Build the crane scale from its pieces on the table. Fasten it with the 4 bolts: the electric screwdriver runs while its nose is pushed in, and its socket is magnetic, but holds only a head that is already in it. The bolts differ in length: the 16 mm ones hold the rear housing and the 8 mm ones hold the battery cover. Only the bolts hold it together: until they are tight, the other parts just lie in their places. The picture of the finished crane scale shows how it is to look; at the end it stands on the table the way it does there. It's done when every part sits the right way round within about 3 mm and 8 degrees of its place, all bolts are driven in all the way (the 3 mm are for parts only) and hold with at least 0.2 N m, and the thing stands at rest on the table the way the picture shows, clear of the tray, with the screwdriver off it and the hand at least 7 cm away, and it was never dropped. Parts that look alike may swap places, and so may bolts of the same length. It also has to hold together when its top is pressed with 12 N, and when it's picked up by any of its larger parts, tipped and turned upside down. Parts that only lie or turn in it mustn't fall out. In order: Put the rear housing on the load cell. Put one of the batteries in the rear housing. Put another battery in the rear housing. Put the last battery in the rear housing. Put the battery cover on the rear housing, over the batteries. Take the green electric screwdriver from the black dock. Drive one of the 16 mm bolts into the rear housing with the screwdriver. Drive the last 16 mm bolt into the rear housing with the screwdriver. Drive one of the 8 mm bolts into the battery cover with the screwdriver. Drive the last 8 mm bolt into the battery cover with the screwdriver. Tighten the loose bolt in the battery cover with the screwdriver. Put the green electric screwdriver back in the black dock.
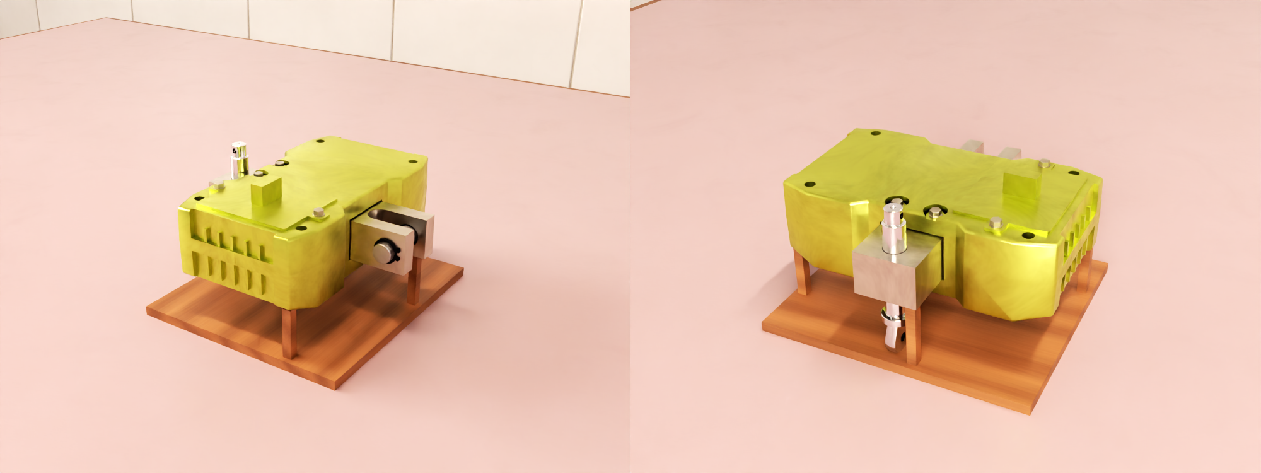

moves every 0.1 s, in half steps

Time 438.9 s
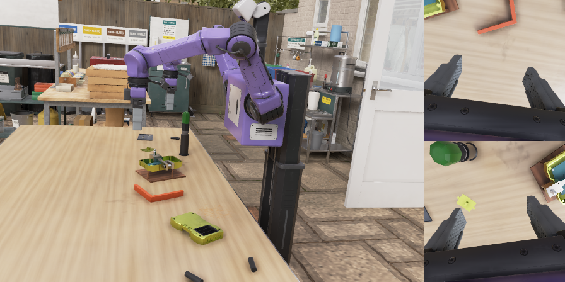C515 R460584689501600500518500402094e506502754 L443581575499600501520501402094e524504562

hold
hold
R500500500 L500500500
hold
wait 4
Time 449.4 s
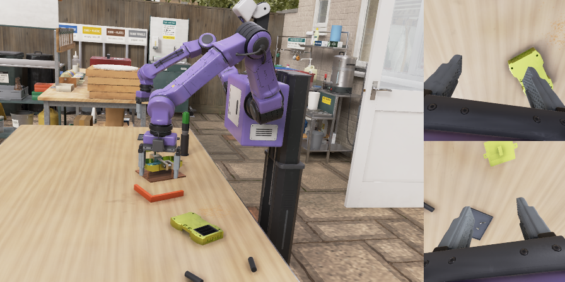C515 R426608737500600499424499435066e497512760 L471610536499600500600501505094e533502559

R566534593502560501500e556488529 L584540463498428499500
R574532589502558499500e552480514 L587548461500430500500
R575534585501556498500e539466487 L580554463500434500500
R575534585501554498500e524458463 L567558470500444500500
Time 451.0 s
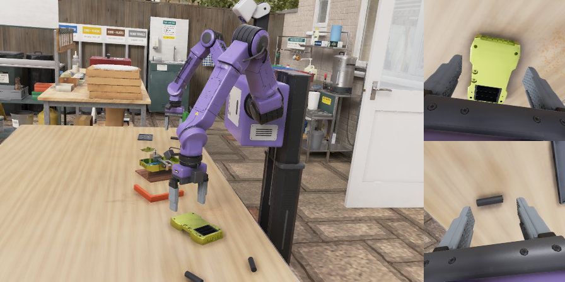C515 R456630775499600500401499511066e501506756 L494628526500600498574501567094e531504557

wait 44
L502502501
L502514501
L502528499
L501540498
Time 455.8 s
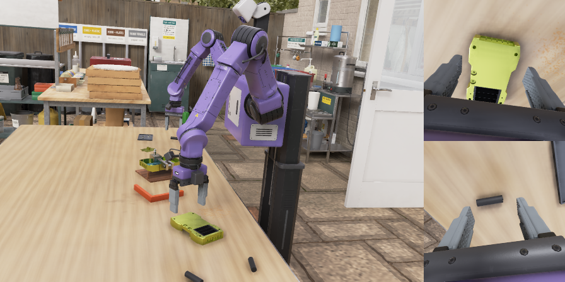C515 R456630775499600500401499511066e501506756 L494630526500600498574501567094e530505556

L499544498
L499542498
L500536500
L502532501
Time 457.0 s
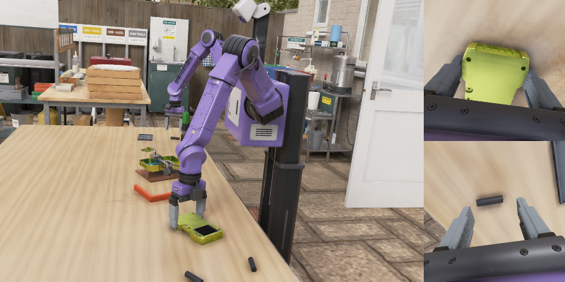C515 R456630775499600500401499511066e501506756 L494641526500600498574501567089e524512552

L500500500500500500490
L500500500500500500490
hold
hold
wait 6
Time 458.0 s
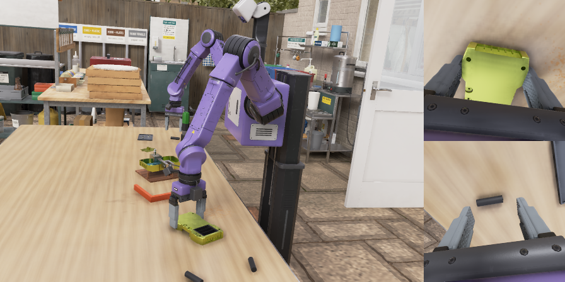C515 R456630775499600500401499511066e501506756 L494641526500600498574501567089e525512551

hold
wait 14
Le480498517
Le463496533
Le449498543
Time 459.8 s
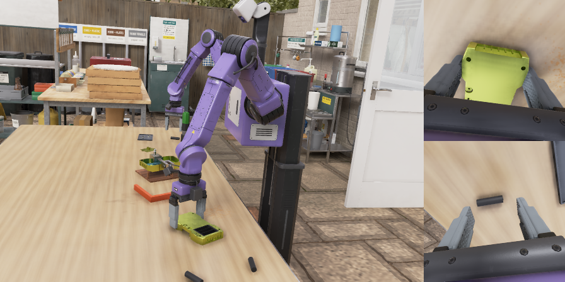C515 R456630775499600500401499511066e501506756 L494641526500600499574501567089e522512554

Le449500545
Le448504547
Le448508549
Le445512552
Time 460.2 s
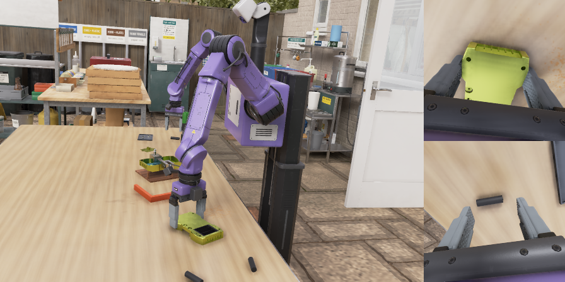C515 R456630775499600500401499511066e501506755 L494641526499600499574501567089e513512561

Le442516556
Le441522559
Le439530565
Le438540569
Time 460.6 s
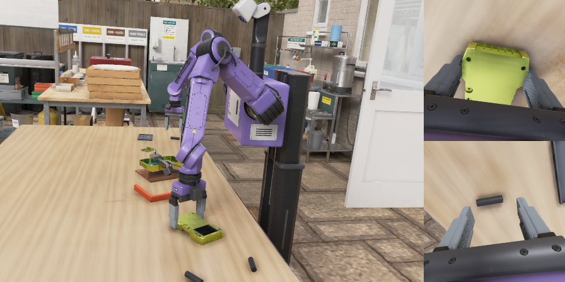C515 R456630775499600500401499511066e501506756 L494641526499600499574501567089e503515572

Le437550573
Le435560577
Le439570578
L501500498e444582577
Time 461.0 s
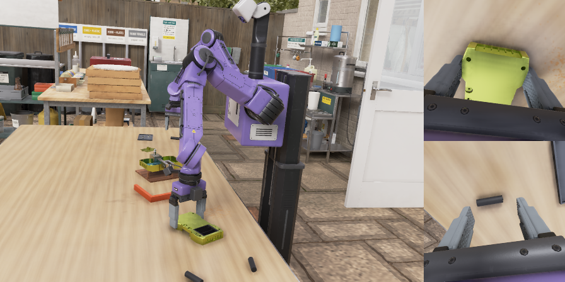C515 R456630775499600500401499511066e501506756 L494641526500600499574501567089e491525585

Le453590574
Le460598572
L500500500e468602566
Le480590553
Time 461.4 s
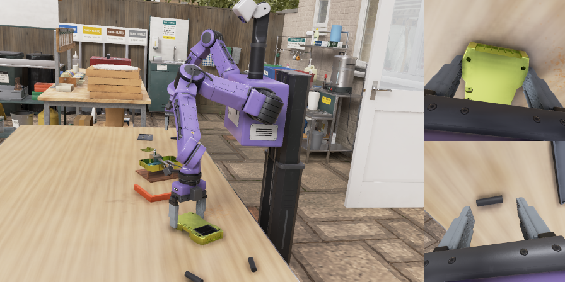C515 R456630775499600500401499511066e501506756 L494641526500600499574501567089e484542598

hold
R500500500
hold
hold
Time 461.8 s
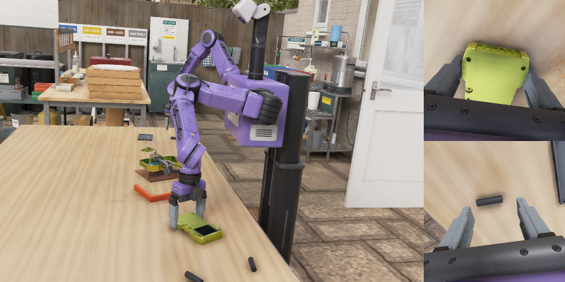C515 R456630775499600500401499511066e501506755 L494641526499600499574501567089e483549601

hold
hold
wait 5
Le504472487
Le512438468
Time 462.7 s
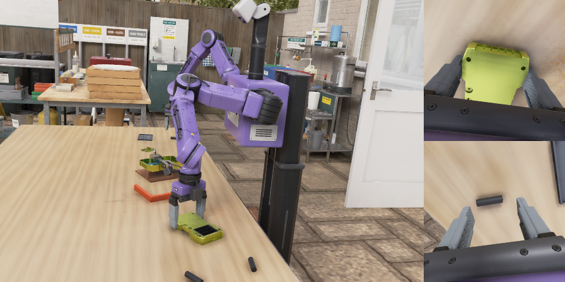C515 R456630775499600500401499511066e501506755 L494641526499600499574501567089e483548601

Le522412448
Le530406440
Le538410434
Le546416430
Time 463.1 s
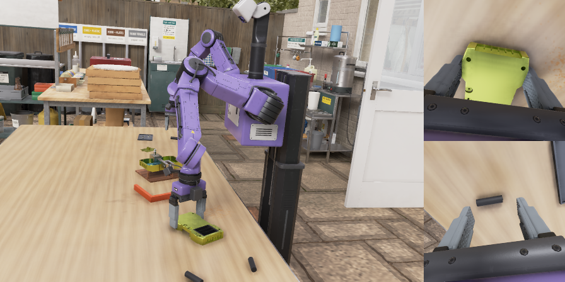C515 R456630775499600500401499511066e501506756 L494641526500600499574501567089e488532590

Le553424428
Le557434427
Le559444428
Le560454432
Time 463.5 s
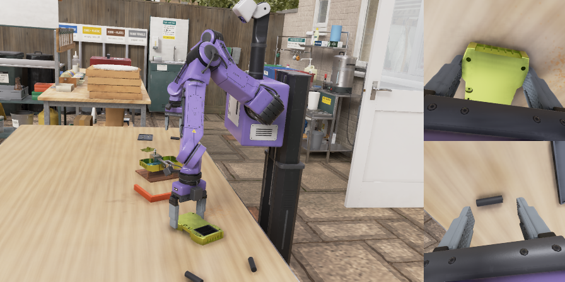C515 R456630775499600500401499511066e501506756 L494641526500600498574501567089e497519577

Le559464434
Le558472440
Le555478443
Le553484449
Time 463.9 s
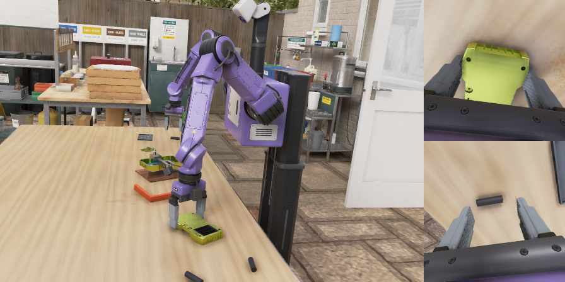C515 R456630775499600500401499511066e501506756 L494641526500600499574501567089e508513566

Le550488452
Le549492456
Le547496455
Le548498458
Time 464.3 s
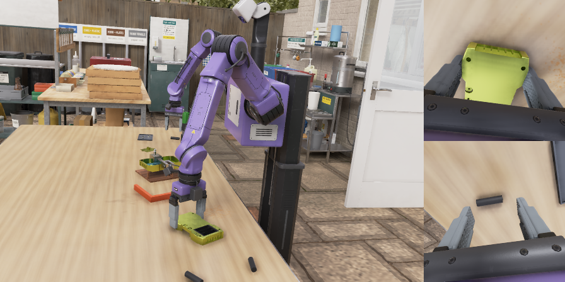C515 R456630775499600500401499511066e501506756 L494641526500600498574501567089e517511558

Le548502458
L499492502e547498468
L499472504500504500500
L490450514500510500500
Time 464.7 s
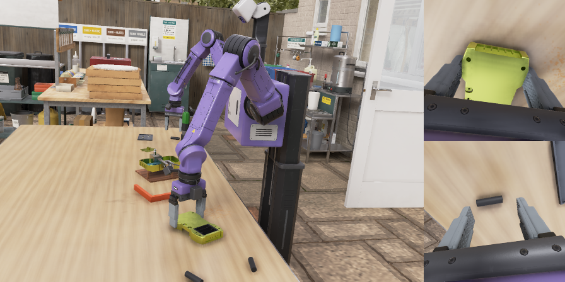C515 R456630775499600500401499511066e501506756 L494640526499600499575501567089e525511552

L472432538500520500500
L452430563501530498500
L437438584499538498500
L430450594501542498500e488474547
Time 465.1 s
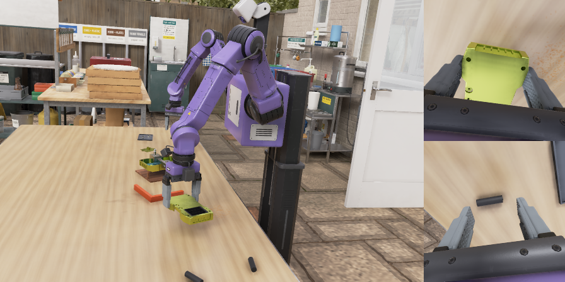C515 R456630775499600500401499511066e501506755 L486628535500600499584501554089e527504560

L427460597500544500500
L427466597502548501500
L429468600500550500500
L430470602500552500500e479496529
